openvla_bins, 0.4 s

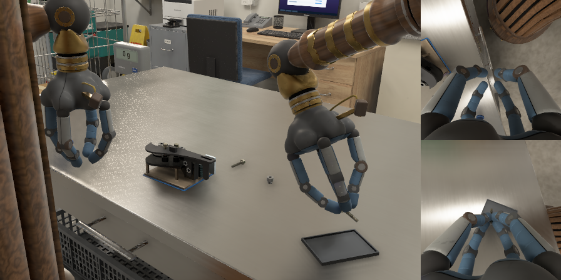R 245 112 822, 34 93 -13, -92 36 16, 7, tips 0 -9 179, 11 2 180, 1 17 179, -17 -1 179. L -267 29 937, -1 93 37, -18 36 -91, 29, tips 0 24 179, 24 0 179, 0 -24 179, -23 1 179. Base. Camera 488, 1 -93 -37

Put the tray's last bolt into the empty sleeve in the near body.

92 101 152 154 84 148 0 128 128 128 128 128 128 128 128 128 128 128 128 128 128 128 128 128 128 37 128 128 128 128 128 128 128 128 128 128 128 128 128 128 128
